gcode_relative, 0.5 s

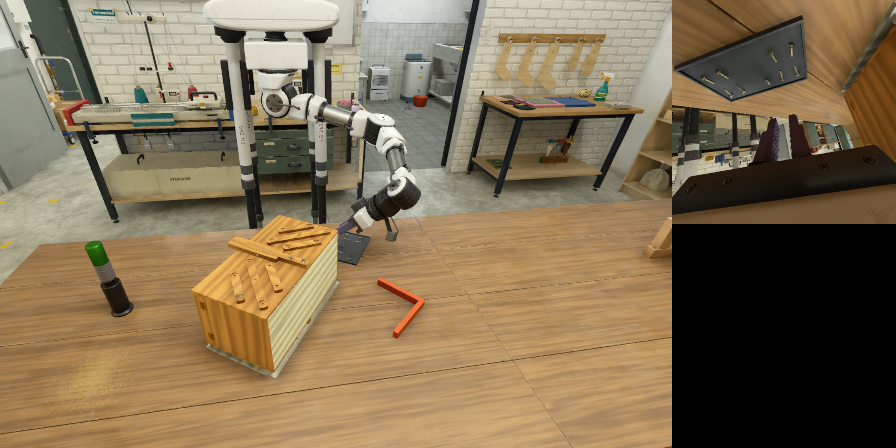R 666 151 844, -41 -61 -68, 82 -58 2, 15. Base. Camera 1471 -5 1380, -83 14 -54, 16 99 2

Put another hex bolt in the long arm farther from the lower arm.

G91 G1 X-7.7 Y7.1 Z-47.0 A-0.4 B0.6 C0.0 S15.2
